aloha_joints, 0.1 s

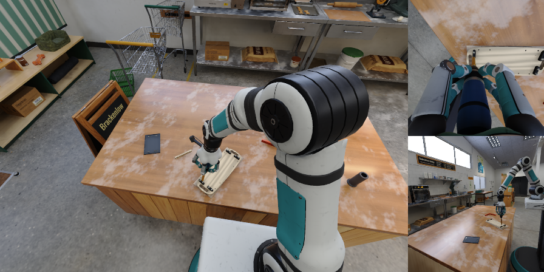R joints -31 23 124 11 34 108, 413 246 170, -6 9 -99, 7 -99 -10, 27, tips 0 -27 146, 20 -7 146, 10 15 145, -13 15 146, -24 -8 146. Torso joints 720. Base. Camera 16 200 900, 61 9 -78, 15 -99 0
[-0.542, 0.400, 2.160, 0.195, 0.591, 1.878, 0.17, 0.000, -0.027, 0.146, 0.020, -0.007, 0.146, 0.010, 0.015, 0.145, -0.013, 0.015, 0.146, -0.024, -0.008, 0.146, 0.720, 0.000, 0.000, 0.000]

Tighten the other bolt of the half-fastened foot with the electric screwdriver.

[-0.648, 0.373, 2.192, -0.033, 0.557, 2.172, 0.08, 0.000, 0.003, 0.127, -0.019, 0.006, 0.113, -0.013, -0.016, 0.113, 0.011, -0.020, 0.111, 0.017, 0.002, 0.114, 0.720, 0.000, 0.000, 0.000]
